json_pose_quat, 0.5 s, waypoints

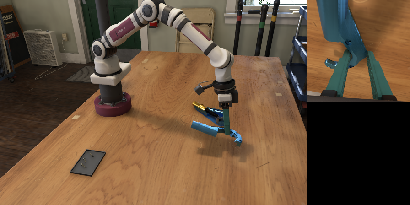R 519 -156 77, 16 -8 -98, -6 99 -9, 31. Camera 508 -885 581, -29 82 -49, 95 30 -5
{"arm": {"position": [0.519, -0.156, 0.077], "rotation": [0.080, -0.036, 0.995, -0.042], "gripper": 0.031}}

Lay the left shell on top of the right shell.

{"arm": {"position": [0.504, -0.085, 0.090], "rotation": [0.123, 0.110, 0.978, -0.124], "gripper": 0.000}}
